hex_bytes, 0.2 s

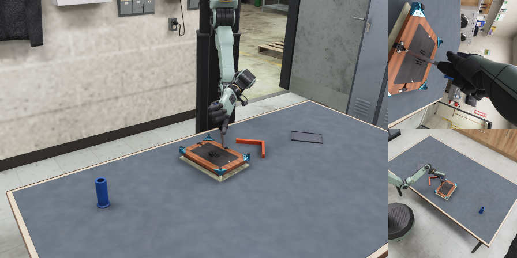R 55 660 1422, -85 52 -4, 7 3 -100, 0, tips 81 114 94, 28 40 87, 7 37 71, -16 37 60. Base. Camera 836, 0 44 90, 100 -1 0

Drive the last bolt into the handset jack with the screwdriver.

7FF869704854696763FFF800800800800800800800800800800800800800800800
